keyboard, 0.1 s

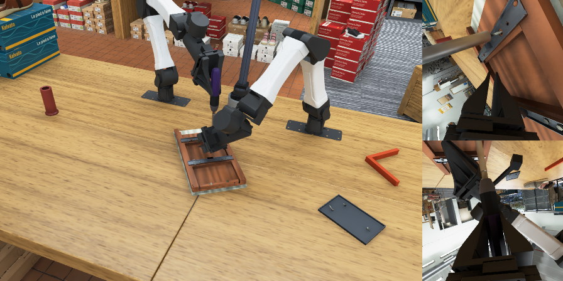R 28 526 980, 48 43 -77, 85 1 53, 27. L -10 681 918, -78 58 24, 38 75 -54, 10. Camera 725, 2 59 81, 100 -3 0

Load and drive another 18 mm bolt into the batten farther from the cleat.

R> x10
